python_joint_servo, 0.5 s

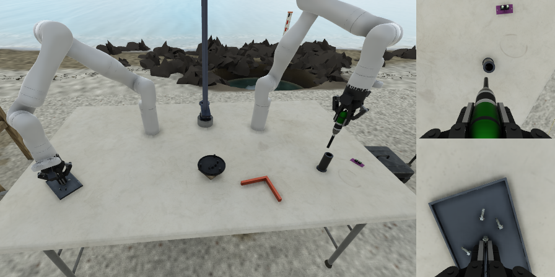R joints -45 47 -5 92 5 41 67, 441 -673 28, 0 0 -100, 48 -88 0, 2. L joints -34 17 -10 88 3 75 91, 440 522 300, 0 0 -100, 92 40 0, 30. Camera 1085 -98 741, -78 9 -62, 9 100 2
right.servo_j([-0.788, 0.820, -0.083, 1.610, 0.089, 0.716, 1.166])
right.gripper.move(0.002)
left.servo_j([-0.601, 0.302, -0.175, 1.531, 0.052, 1.311, 1.580])
left.gripper.move(0.030)

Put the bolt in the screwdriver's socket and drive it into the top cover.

right.servo_j([-0.797, 0.780, -0.108, 1.599, 0.082, 0.787, 1.190])
right.gripper.move(0.000)
left.servo_j([-0.463, 0.223, -0.322, 1.611, 0.074, 1.317, 1.754])
left.gripper.move(0.000)
